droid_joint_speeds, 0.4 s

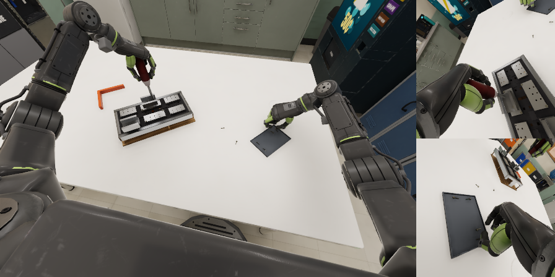R joints 56 22 -36 49 83 -91 -86, 561 -171 21, -1 8 -100, -13 99 8, 6, tips 17 32 107, 18 62 108, 6 43 74, -10 40 66, -21 39 60. L joints 62 50 -34 74 80 -86 -34, 569 360 194, 0 4 -100, -70 71 3, 27, tips 16 -22 124, 24 -64 125, 6 -64 125, -10 -43 56, -22 -42 51. Torso joints 361. Base. Head 12 56. Camera 94 16 557, 55 11 -83, 21 -98 0

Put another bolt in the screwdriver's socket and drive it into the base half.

[0.00, 0.00, 0.00, 0.00, 0.00, 0.00, 0.00, 0.94, 0.000, 0.000, 0.000, 0.000, 0.000, 0.000, 0.000, 0.000, 0.000, 0.000, 0.000, 0.000, 0.000, 0.000, 0.000, -0.01, -0.01, 0.00, 0.01, -0.01, 0.01, 0.01, 0.88, 0.000, 0.000, 0.000, 0.000, 0.000, 0.000, 0.000, 0.000, 0.000, 0.000, 0.000, 0.000, 0.000, 0.000, 0.000, 0.000, 0.000, 0.000, 0.000, 0.00, 0.00]
